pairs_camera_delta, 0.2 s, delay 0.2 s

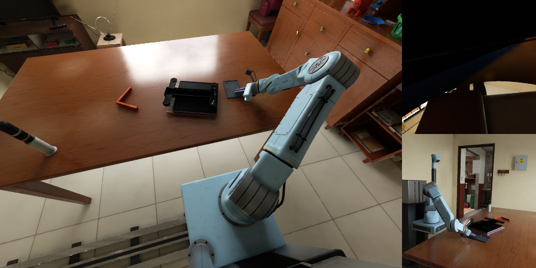R 211 -246 865, -81 0 59, -36 78 -50, 6. Base. Camera 616, 0 -54 -84

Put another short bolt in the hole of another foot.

position x=-29 y=-23 z=-29 rotation rx=-3.7 ry=+7.2 rz=-8.7 grip=-1 | base forward=+0 left=+0 turn_left=+0.0
